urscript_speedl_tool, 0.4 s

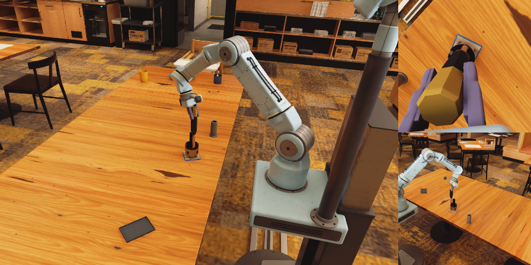R -5 629 1258, 29 93 -24, -66 2 -75, 30. Base. Camera 881, 2 49 87, 100 -4 0

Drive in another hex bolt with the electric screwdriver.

speedl(in_tool([0.003, -0.001, -0.002, 0.00, 0.00, 0.00]), a=5)
rq_move(183)
set_base([0.000, 0.000, 0.000])
